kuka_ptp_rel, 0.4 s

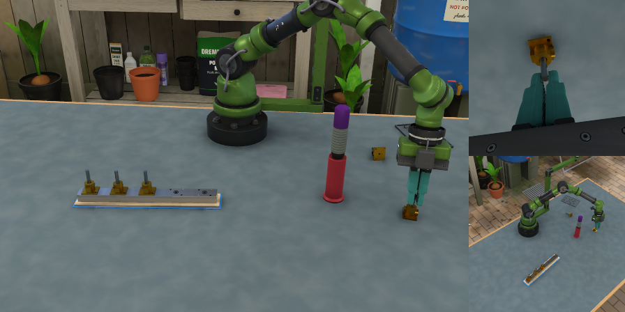R joints -64 50 -21 72 -10 64 36, 370 411 58, 20 -3 -98, 11 99 -1, 7. Camera 1293 145 668, -86 -10 -50, -11 99 -1

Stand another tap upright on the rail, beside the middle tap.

PTP_REL {A1 -0.14, A2 -0.65, A3 1.13, A4 1.27, A5 -1.33, A6 -1.44, A7 2.11}
GRIP(7.5)
